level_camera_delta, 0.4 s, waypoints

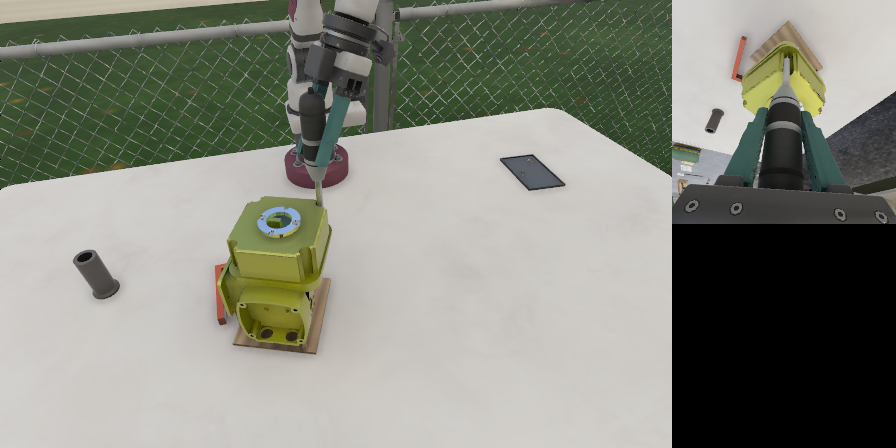R -42 273 476, -33 91 -25, 59 -1 -80, 36. Camera 561, -2 65 76, 100 4 0

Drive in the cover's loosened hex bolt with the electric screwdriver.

R499499500500500500464
